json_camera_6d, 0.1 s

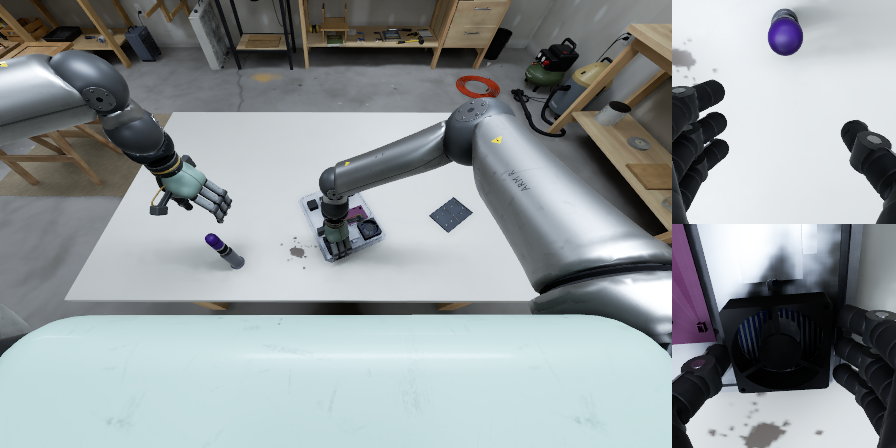R -3 63 787, 0 50 87, 42 79 -45, 71, tips 0 -46 145, 23 43 147, 0 43 147, -23 43 146. L -338 -40 579, 0 50 87, -98 -15 9, 80, tips 0 50 145, 23 -48 147, 0 -48 147, -23 -48 147. Base. Head 0 60. Camera 751, 0 -50 -87
{"right": {"position": [-0.003, 0.063, 0.787], "rotation": [0.909, -0.359, 0.209, 0.416, 0.789, -0.452], "gripper": 0.071, "thumb": [0.000, -0.046, 0.145], "index": [0.023, 0.043, 0.147], "middle": [0.000, 0.043, 0.147], "ring": [-0.023, 0.043, 0.146]}, "left": {"position": [-0.338, -0.040, 0.579], "rotation": [-0.175, 0.853, -0.492, -0.984, -0.153, 0.086], "gripper": 0.080, "thumb": [0.000, 0.050, 0.145], "index": [0.023, -0.048, 0.147], "middle": [0.000, -0.048, 0.147], "ring": [-0.023, -0.048, 0.147]}, "base": [0.000, 0.000, 0.000], "head": [-0.002, 1.049]}

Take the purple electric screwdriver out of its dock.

{"right": {"position": [-0.003, 0.063, 0.787], "rotation": [0.910, -0.359, 0.209, 0.415, 0.789, -0.452], "gripper": 0.075, "thumb": [0.000, -0.047, 0.145], "index": [0.023, 0.045, 0.147], "middle": [0.000, 0.045, 0.147], "ring": [-0.023, 0.045, 0.146]}, "left": {"position": [-0.338, -0.040, 0.578], "rotation": [-0.175, 0.853, -0.492, -0.985, -0.153, 0.086], "gripper": 0.080, "thumb": [0.000, 0.050, 0.145], "index": [0.023, -0.048, 0.147], "middle": [0.000, -0.048, 0.147], "ring": [-0.023, -0.048, 0.147]}, "base": [0.000, 0.000, 0.000], "head": [-0.002, 1.049]}
